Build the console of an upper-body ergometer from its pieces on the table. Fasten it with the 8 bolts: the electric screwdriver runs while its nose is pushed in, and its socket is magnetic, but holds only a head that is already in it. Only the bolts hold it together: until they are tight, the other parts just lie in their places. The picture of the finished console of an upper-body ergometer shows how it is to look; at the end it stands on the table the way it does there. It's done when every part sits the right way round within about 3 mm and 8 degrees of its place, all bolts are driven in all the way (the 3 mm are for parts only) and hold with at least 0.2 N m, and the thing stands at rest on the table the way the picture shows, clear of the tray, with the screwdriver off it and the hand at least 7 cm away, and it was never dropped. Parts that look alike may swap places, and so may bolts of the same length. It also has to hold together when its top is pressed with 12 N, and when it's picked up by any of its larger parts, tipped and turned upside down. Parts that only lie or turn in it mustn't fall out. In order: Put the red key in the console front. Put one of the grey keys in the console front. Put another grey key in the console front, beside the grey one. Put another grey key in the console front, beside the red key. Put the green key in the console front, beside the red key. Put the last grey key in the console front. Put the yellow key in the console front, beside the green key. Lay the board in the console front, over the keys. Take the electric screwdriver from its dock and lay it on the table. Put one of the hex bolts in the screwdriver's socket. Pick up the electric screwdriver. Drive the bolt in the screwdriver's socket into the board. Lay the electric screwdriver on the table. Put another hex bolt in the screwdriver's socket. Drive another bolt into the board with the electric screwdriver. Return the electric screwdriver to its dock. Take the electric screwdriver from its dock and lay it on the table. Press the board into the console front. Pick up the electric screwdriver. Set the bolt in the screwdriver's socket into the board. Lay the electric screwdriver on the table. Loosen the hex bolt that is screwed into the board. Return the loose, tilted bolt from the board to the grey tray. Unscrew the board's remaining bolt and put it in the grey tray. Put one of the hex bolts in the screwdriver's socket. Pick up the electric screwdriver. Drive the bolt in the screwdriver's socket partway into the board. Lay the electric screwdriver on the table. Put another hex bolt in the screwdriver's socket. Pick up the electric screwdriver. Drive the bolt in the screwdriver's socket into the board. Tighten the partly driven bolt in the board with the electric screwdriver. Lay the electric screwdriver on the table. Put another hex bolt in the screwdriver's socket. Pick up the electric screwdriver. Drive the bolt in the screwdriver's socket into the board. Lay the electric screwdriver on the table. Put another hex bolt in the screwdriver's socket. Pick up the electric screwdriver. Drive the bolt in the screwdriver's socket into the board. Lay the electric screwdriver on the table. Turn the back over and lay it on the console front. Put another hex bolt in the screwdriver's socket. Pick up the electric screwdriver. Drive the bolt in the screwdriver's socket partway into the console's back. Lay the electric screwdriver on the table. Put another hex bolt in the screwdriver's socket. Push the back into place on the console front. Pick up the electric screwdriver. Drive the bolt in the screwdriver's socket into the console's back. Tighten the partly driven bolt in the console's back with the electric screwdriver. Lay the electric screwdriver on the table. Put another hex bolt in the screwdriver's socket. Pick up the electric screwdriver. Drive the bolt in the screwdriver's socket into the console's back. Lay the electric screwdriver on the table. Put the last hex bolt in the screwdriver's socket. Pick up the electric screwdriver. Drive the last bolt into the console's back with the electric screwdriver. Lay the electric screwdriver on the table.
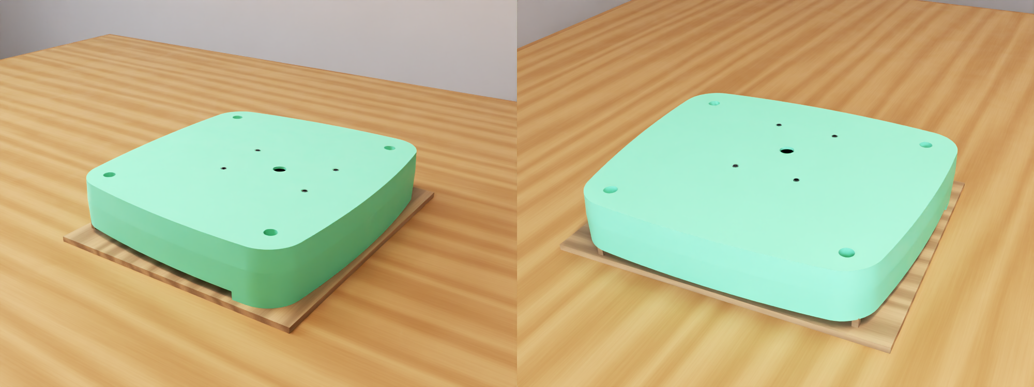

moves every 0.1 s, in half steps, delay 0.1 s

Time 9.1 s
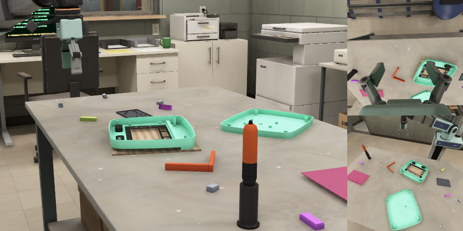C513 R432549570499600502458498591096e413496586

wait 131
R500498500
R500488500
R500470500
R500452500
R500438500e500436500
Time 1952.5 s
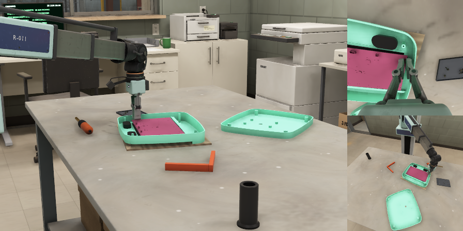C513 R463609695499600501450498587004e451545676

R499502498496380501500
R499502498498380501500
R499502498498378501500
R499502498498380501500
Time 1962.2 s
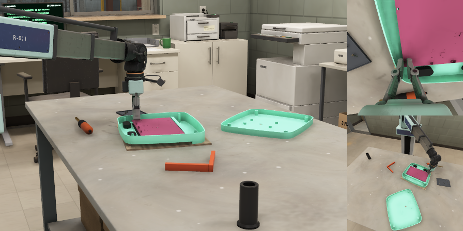C513 R464609697501600499508498400008e451545676

R501500502502620499500
R500500500502620499500
R500502500502620499500
R499502498502620499500
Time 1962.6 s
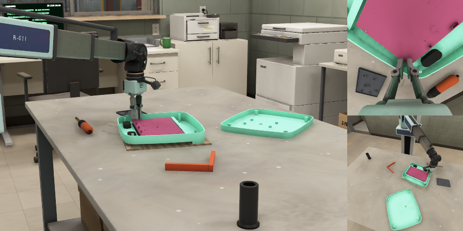C513 R465609697500600498441499419008e451545676

R500500500502620499500
R500498500502620499500
R500498500500620500500
R500500500500620500500
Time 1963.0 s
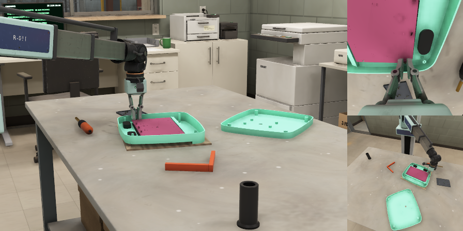C513 R465609696499600499402499478008e451545676

R500500500502620499500
R500500500502620499500
R500500500502620499500
R500500500502620499500
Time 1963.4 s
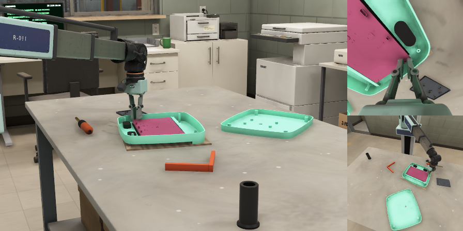C513 R464609695498600500412499548008e451545676

R500500500502620499500
R500500500502620499500
R500500500502620499500
R502500499502620499500
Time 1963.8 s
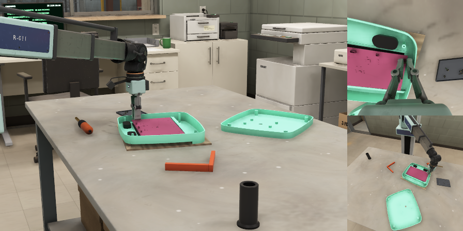C513 R463609695498600501457499590008e451545676

R502500499502620499500
R500500500502620499500
R500500500502620499500
R498500501502618499500
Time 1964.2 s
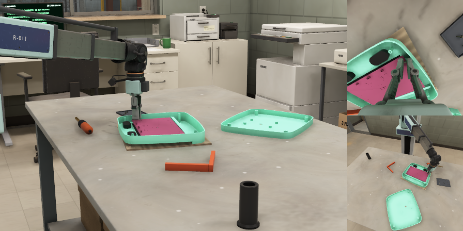C513 R462609695499600502527498596008e451545676

R500498500502618499500
R500500500502616499500
R500500500500584500500
R500504500500546500500
